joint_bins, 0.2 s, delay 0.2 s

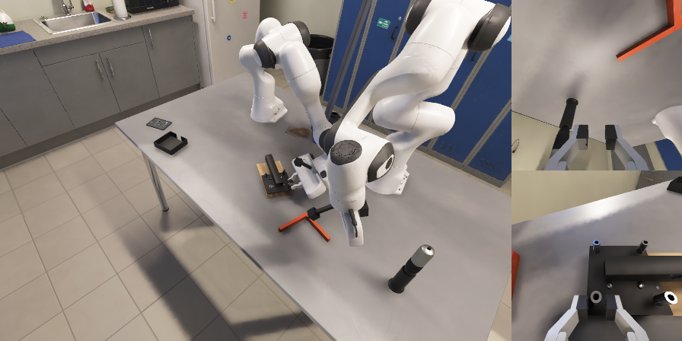R joints 48 49 28 102 -79 86 -29, 388 132 54, 74 -45 -50, -53 -85 0, 19. L joints -30 1 26 140 -15 51 -39, 501 420 189, -19 19 -96, -71 -71 0, 19. Camera 1023 556 841, -51 -51 -69, -72 69 2

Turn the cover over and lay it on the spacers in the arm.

118 115 132 135 145 129 128 82 128 128 128 128 128 128 128 60
